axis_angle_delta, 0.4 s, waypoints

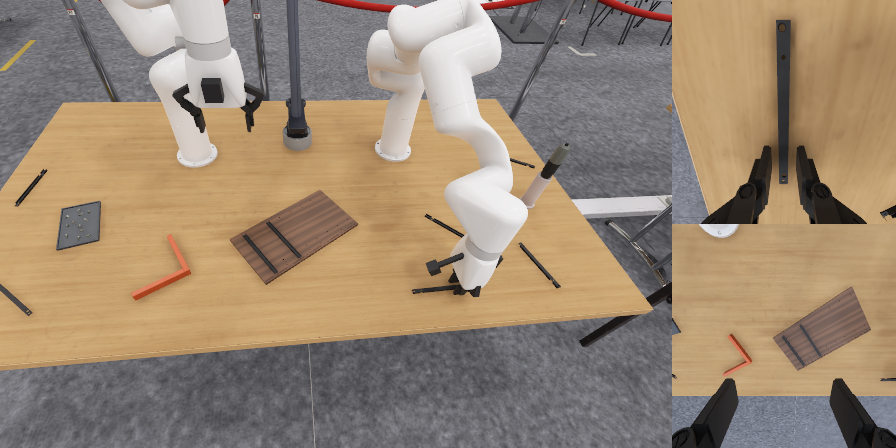R 359 -156 1079, 0 0 -100, 0 100 0, 89. L 610 375 785, 0 0 -100, -100 -3 0, 26. Camera 1005 -18 1514, -63 11 -77, 11 99 6

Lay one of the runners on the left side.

left position: 0.0 0.0 0.0; gripper: 0.0
